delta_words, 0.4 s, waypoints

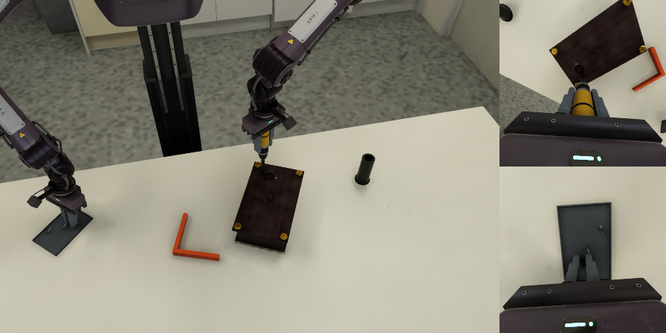R -535 1083 696, -11 98 -18, -87 0 49, 11. L 31 883 814, 0 100 1, -77 0 -63, 30. Base. Camera 1100, -1 77 64, 100 1 0

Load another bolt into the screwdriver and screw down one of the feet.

R down 2 near 1 ccw 1 close 11 L down 5 away 1 tipaway 0 close 30 B500500500
